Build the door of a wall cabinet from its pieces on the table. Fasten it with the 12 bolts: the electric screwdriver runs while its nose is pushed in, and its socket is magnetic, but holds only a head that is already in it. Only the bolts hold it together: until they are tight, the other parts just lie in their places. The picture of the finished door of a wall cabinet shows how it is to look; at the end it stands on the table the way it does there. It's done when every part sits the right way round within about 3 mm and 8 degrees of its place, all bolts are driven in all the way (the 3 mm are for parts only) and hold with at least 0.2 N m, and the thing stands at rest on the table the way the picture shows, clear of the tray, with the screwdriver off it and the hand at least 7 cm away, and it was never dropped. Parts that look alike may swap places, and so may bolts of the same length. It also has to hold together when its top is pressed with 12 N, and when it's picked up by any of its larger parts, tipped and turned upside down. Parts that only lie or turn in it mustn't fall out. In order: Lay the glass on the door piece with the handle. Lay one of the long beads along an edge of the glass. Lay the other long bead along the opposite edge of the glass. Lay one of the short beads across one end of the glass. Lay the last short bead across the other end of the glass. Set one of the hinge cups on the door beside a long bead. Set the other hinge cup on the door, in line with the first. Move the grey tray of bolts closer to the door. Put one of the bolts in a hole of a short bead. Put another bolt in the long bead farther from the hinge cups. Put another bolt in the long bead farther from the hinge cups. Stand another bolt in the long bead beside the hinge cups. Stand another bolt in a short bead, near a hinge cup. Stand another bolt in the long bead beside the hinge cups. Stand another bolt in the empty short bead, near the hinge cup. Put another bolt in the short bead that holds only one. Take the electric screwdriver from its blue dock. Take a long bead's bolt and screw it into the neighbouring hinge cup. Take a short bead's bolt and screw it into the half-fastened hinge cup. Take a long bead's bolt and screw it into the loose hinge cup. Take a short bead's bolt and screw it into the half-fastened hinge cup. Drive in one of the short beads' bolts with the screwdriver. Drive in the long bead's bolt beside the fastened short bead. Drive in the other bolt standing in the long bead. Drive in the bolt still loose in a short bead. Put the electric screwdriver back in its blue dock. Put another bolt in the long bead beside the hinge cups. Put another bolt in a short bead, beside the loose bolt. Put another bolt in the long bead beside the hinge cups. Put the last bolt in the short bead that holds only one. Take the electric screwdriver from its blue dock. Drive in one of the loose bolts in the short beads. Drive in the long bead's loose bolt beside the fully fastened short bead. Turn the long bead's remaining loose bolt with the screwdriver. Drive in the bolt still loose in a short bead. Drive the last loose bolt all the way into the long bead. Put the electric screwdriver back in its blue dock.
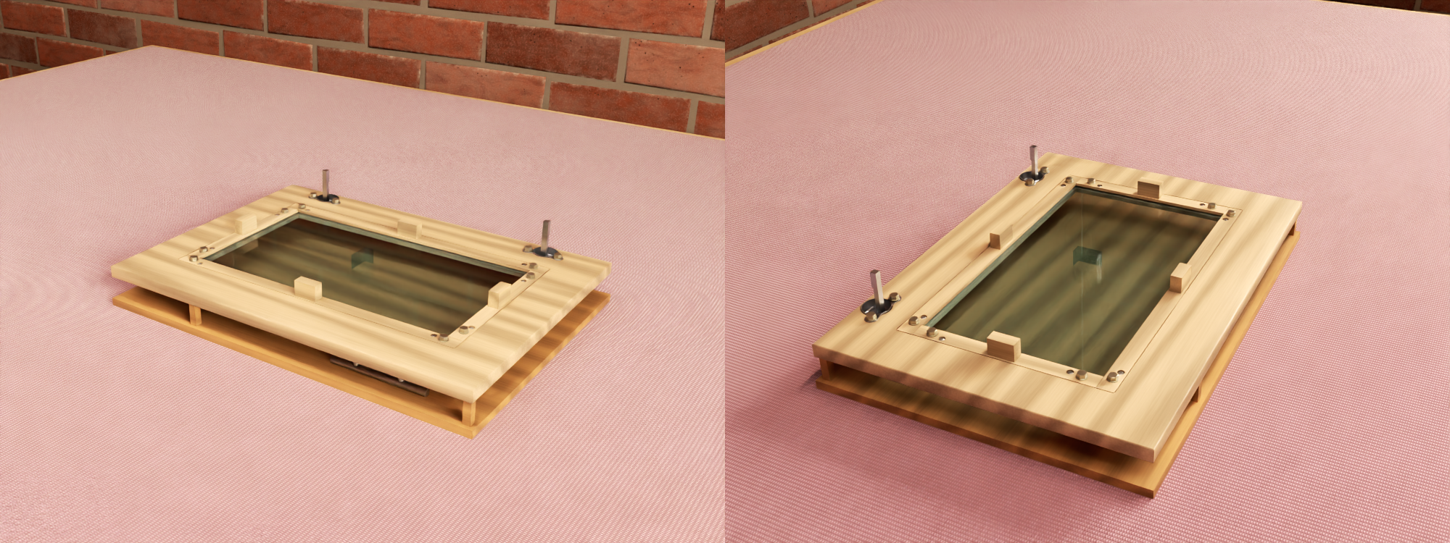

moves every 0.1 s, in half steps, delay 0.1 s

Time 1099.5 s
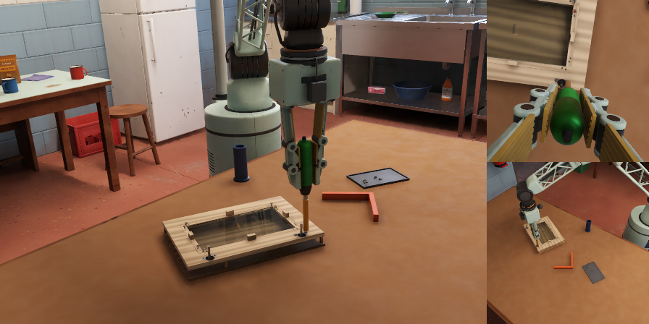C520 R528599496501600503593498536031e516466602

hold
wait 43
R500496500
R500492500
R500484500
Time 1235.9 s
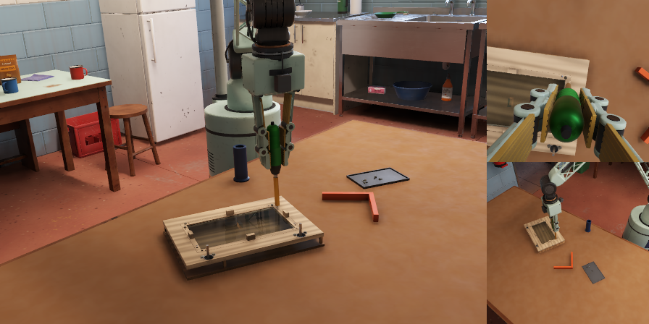C520 R515600530500600505594498535031e509447622

R501514498
hold
hold
hold
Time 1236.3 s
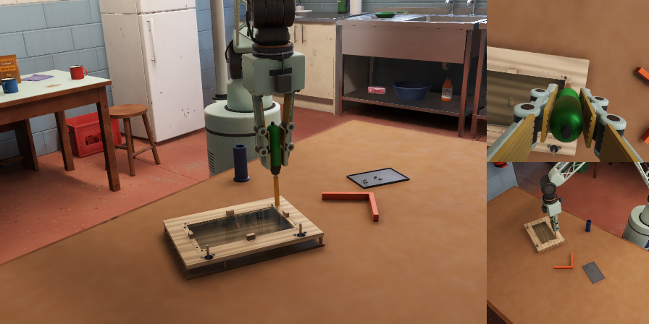C520 R515600530500600506594498535031e509447622

hold
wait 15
R499510498
R500504500
hold
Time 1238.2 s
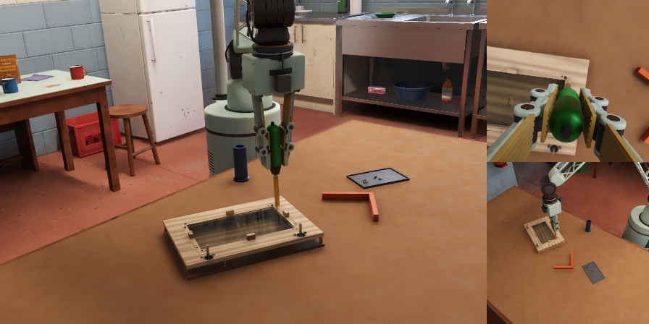C520 R515600530500600505594498535031e509447622

R504504499
R503504497
R503504495
R500506494
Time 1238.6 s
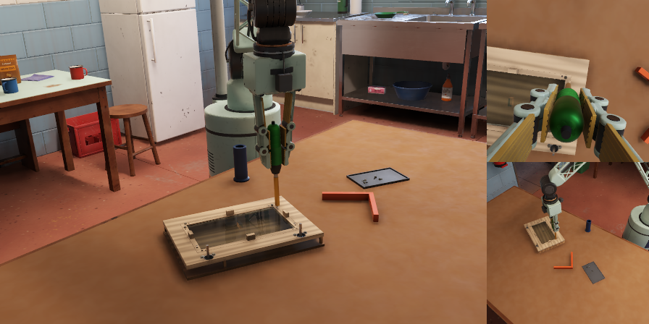C520 R515600530499600505594499535031e509447622

R500506492
R498506494
R495504497
R494504500
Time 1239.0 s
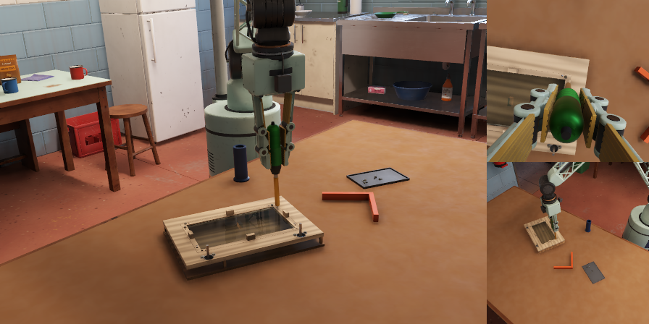C520 R515600529500600506594498535031e509448621

R494504502
R498508501
R502510499
hold
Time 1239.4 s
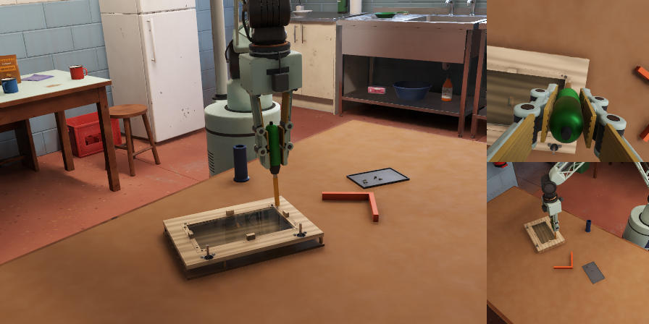C520 R514600530501600505594497535031e508446622

hold
hold
R499508498
hold
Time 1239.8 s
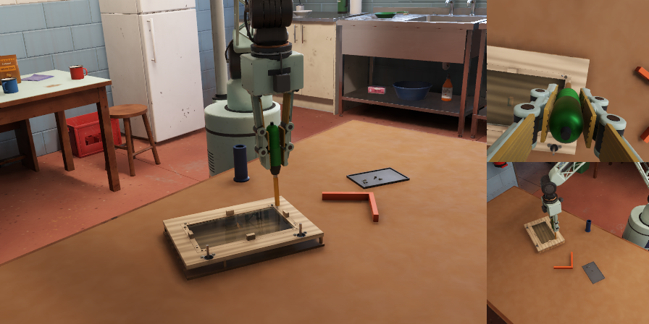C520 R515601530501600505594498535031e508447622

hold
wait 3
R500510500
hold
hold
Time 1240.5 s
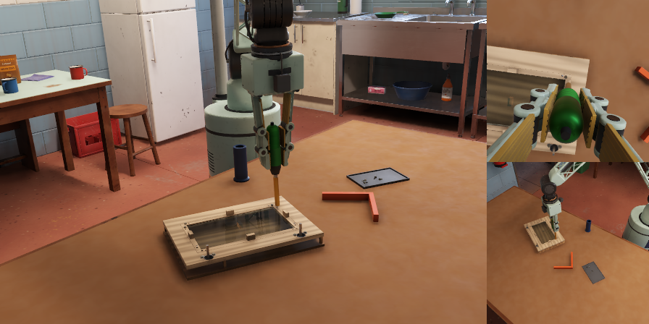C520 R515601530500600505594498535031e508447622

hold
R499512498
hold
hold
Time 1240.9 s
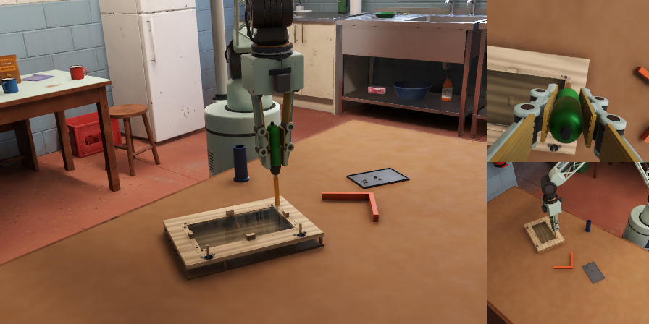C520 R515601530500600505594498535031e509447622

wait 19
R499508498
R502498499
R500492500
hold
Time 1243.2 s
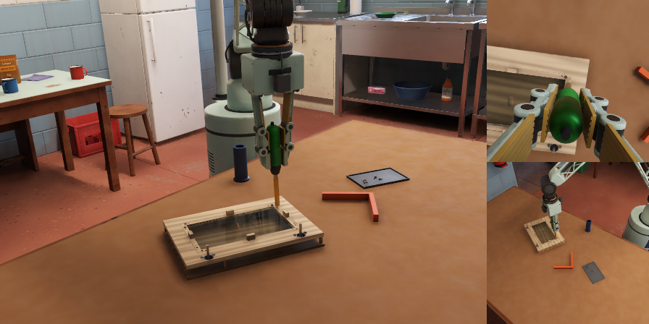C520 R515600530500600505594498535031e509447622

R498498501
R500498500
R501496498
hold
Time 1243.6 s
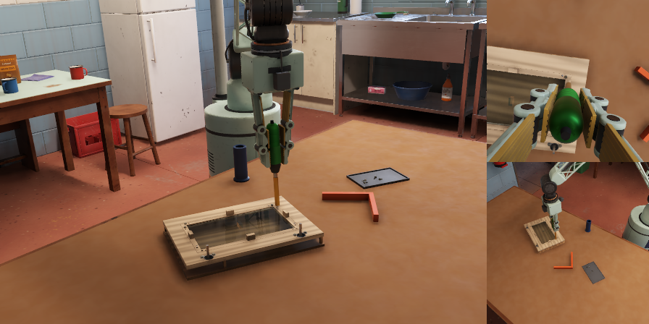C520 R515599530500600505594498535031e509446623

R499496498
R498496499
hold
R500496500
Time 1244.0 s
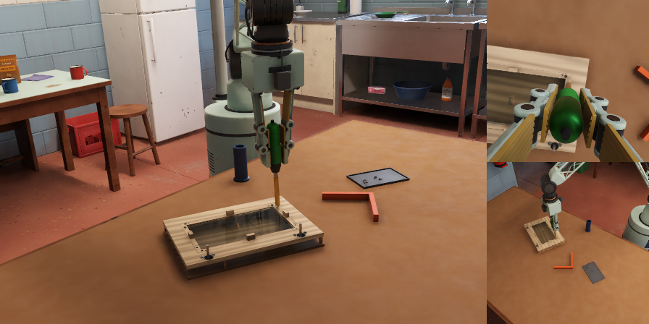C520 R514599530500600505594498535031e508446623

hold
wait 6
R500496500
R500492500
R498482501
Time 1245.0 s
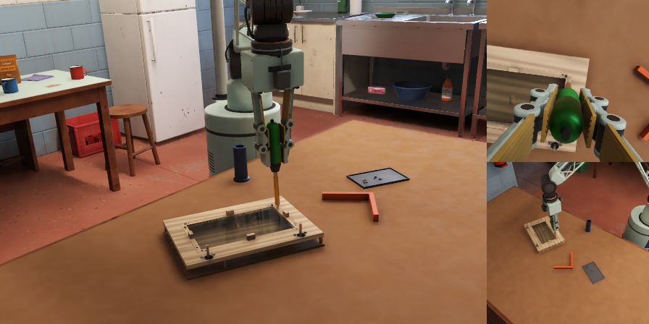C520 R515598530500600505594498535031e508446623

R498468499
R500466494
R505482488
R507506488
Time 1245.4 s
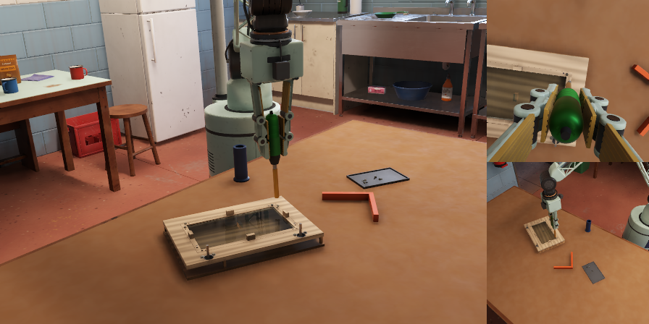C520 R515593529500600504594498535031e508444625

R506522492
R503520497
R502510499
hold
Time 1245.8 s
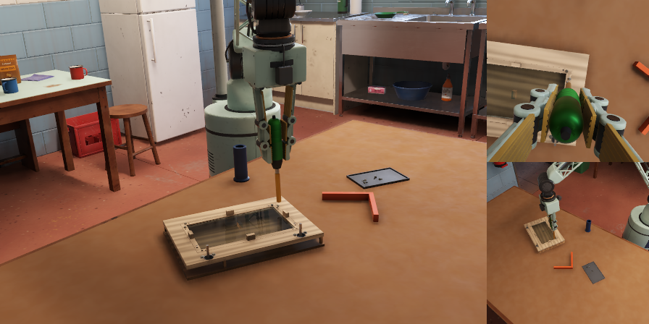C520 R515596527500600505594498535031e509447622

hold
hold
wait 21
R498498501
R495498506
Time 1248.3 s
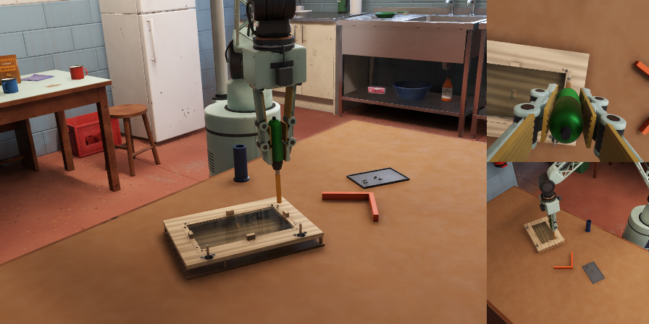C520 R515597527500600505594498535031e509446623

R495500510
R493502512
R493504512
R496504507
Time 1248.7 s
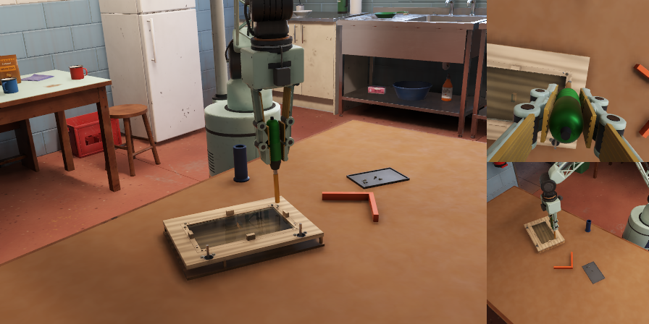C520 R514597530500600504594498535031e508445624

R501504502
hold
hold
hold
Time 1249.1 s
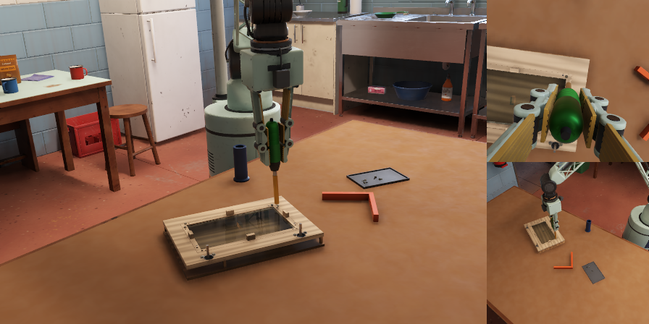C520 R514598530500600505594498535031e508446623

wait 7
R498500501
R498502501
R500504500
R502504499
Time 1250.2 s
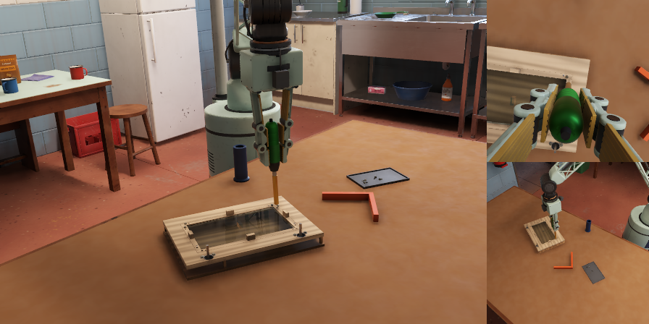C520 R514599530500600505594498535031e508446623

R501504498
hold
R500502500
R500504500
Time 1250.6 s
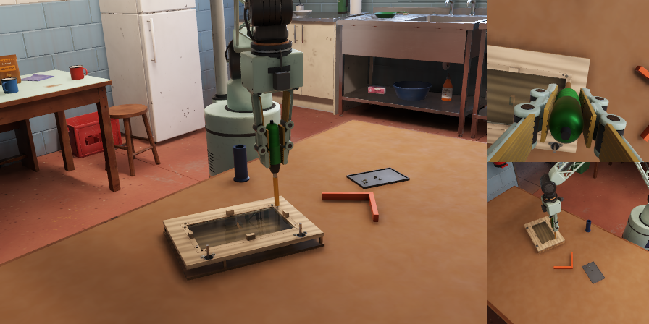C520 R514599530500600505594498535031e508446623

hold
hold
hold
hold
hold
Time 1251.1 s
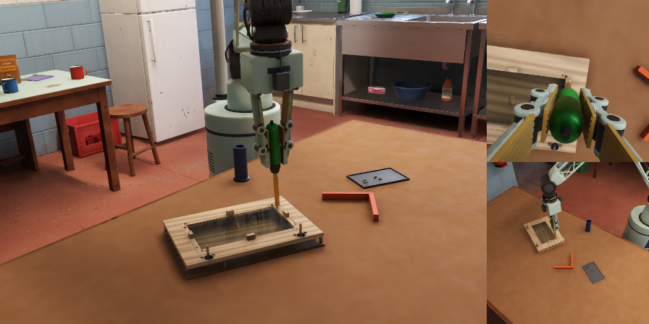C520 R514599530501600505594498535031e508446622

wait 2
R498504499
R498506499
R498508499
hold
R500506500
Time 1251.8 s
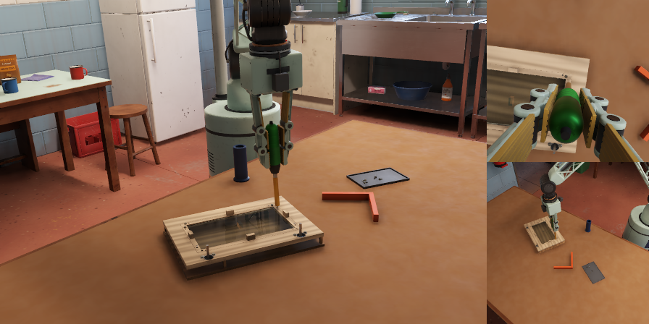C520 R514600530501600505594497535031e508447622

R500506500
hold
R498506499
R496508499
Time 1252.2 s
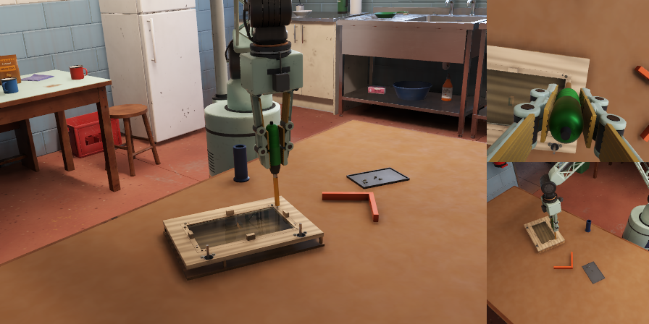C520 R514600530501600505594497535031e508447622

hold
hold
hold
R498508499
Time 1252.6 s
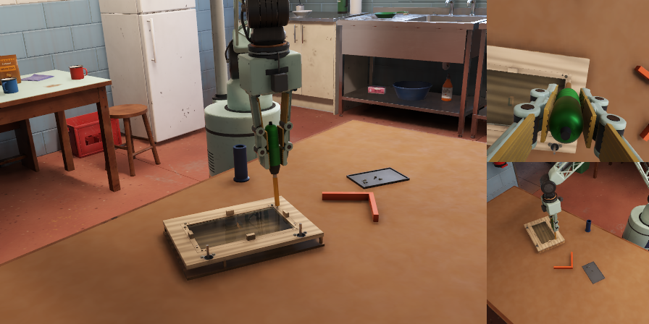C520 R514600530502600505594497535031e508447622

R498510501
R500510500
hold
R499508498
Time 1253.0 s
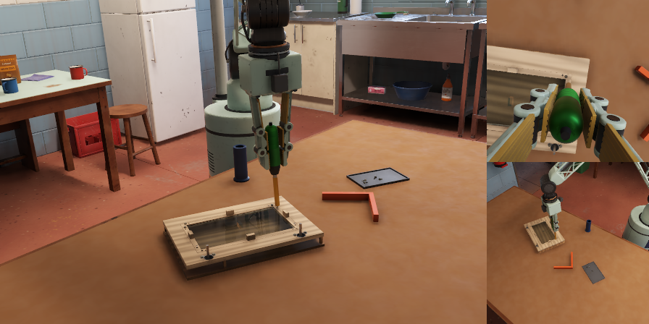C520 R514600530502600505594497535031e508447622

hold
hold
R498510501
hold
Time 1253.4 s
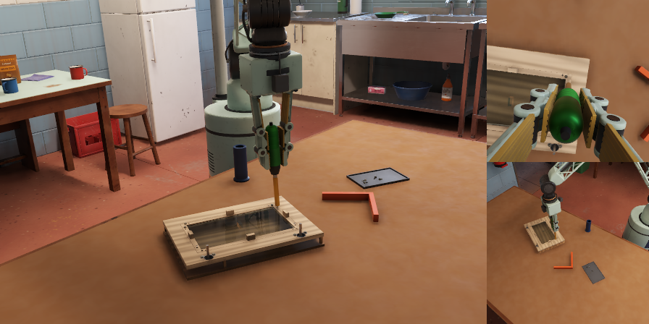C520 R514600529501600505594497535031e508447622

hold
R498510499
hold
hold
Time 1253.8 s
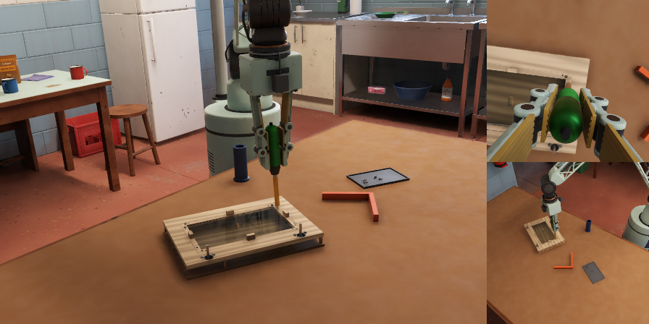C520 R514600530501600505594497535031e508447622

R500512500
hold
hold
hold
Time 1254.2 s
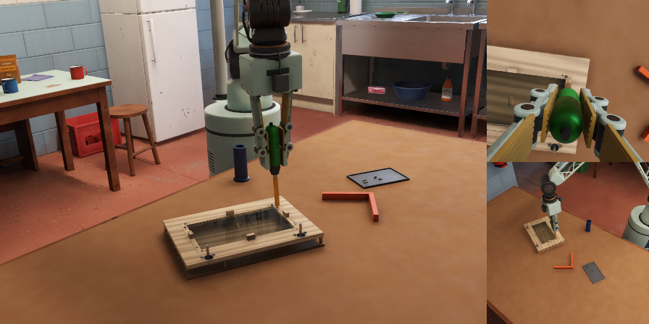C520 R514600530501600505594497535031e508447622

hold
hold
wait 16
R498508501
R499504502
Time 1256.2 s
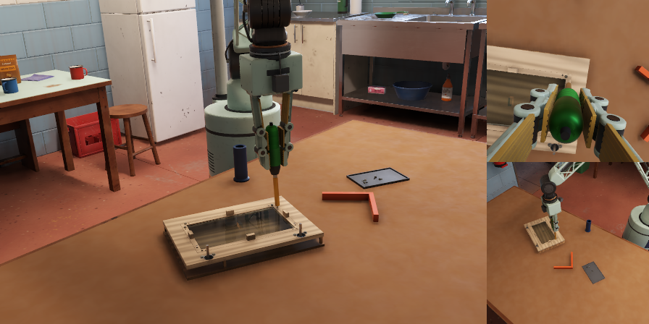C520 R514600530501600505594497535031e508447622

R499500502
hold
R501504498
hold
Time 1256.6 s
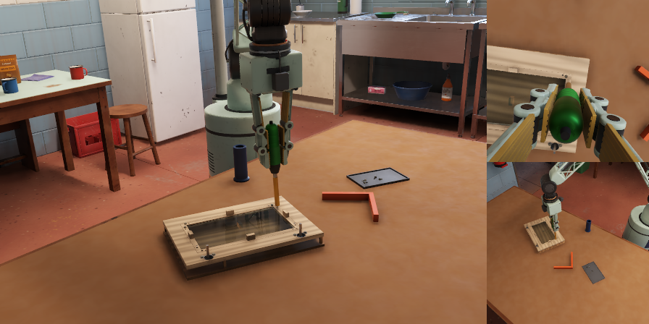C520 R514600530501600504594497535031e508446623

hold
R498506499
hold
R495506497
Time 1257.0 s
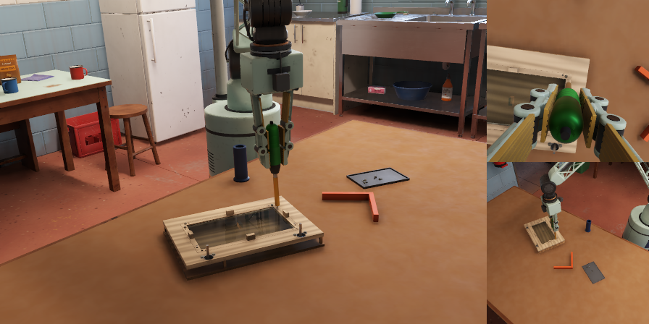C520 R514600530501600505594497535031e508447622

hold
R496506501
hold
R500508500
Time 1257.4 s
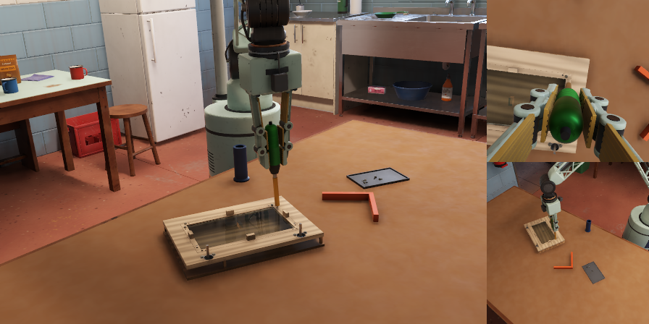C520 R514600530502600505594497535031e507447622

hold
hold
R500508500
hold
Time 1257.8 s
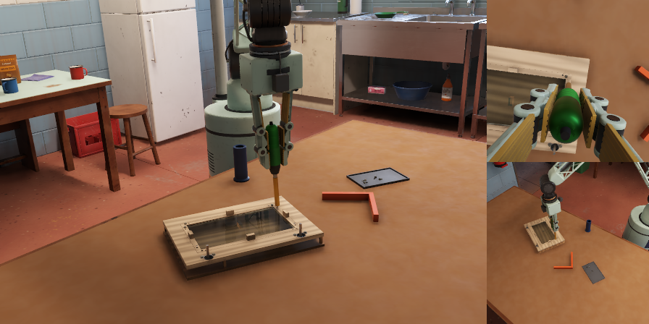C520 R514600529501600505594497535031e508447622

R498508501
hold
hold
hold
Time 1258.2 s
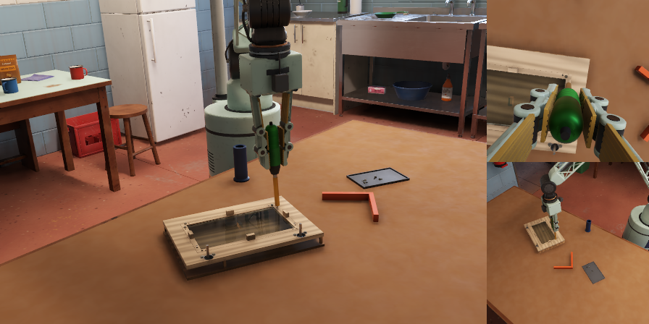C520 R514600530501600505594497535031e508447622

hold
R498510499
hold
hold
hold
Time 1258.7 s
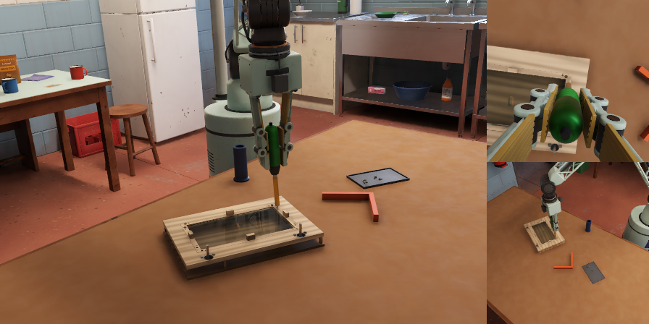C520 R514600529502600505594497535031e508447622

hold
hold
R498510499
hold
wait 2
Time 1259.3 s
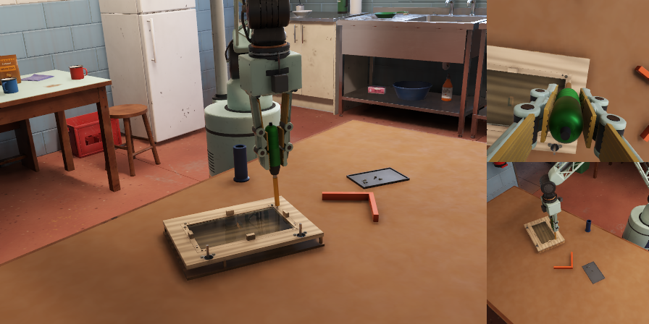C520 R514600529502600505594496535031e508447622

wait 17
R498508501
R497502503
R499498502
R501500502
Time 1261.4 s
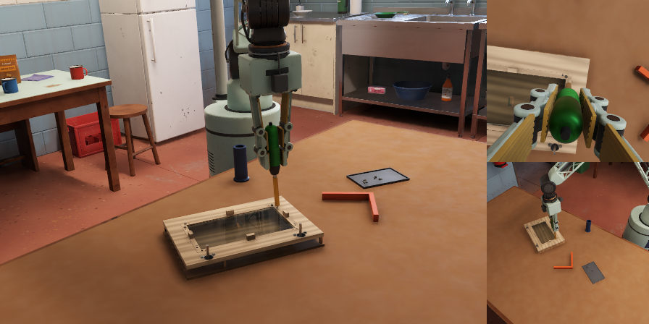C520 R514600530502600505594497535031e507447622

R504504499
R504506499
R501506498
R499506496
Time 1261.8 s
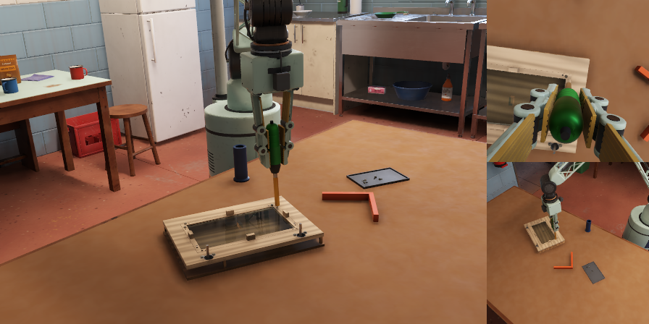C520 R514600530500600505594498535031e508446622

R497506497
R493506498
hold
R494504502
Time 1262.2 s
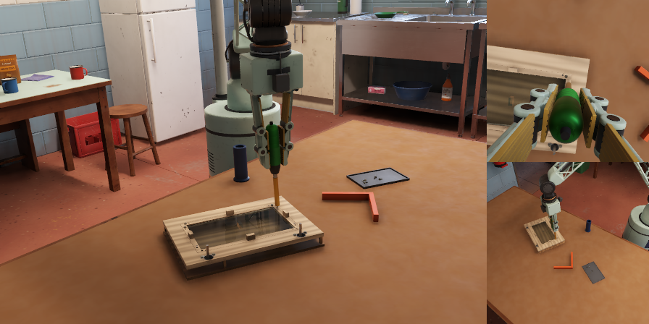C520 R514600529501600506594497535031e508447622

R497506505
R501508504
hold
hold
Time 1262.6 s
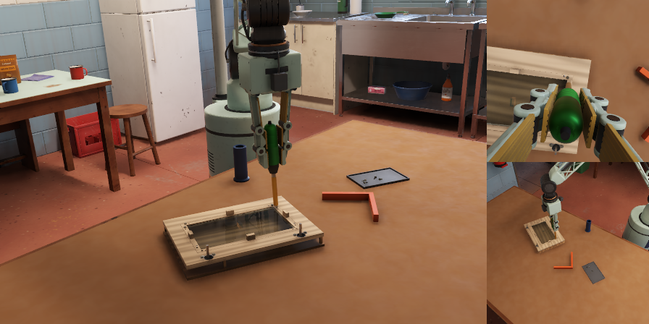C520 R514600530501600505594498535031e508446623

R500508500
hold
R500508500
hold
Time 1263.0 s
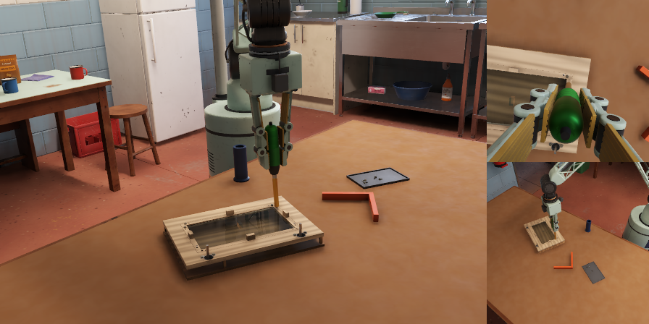C520 R514600529501600504594498535031e508447622

R500508500
hold
R500508500
R501508502
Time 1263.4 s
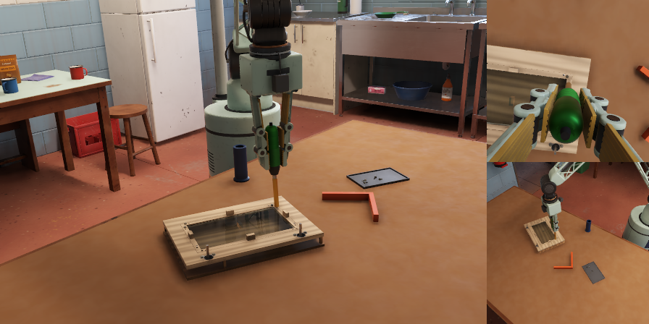C520 R514601529501600504594498535031e508447622

hold
hold
hold
R498508501
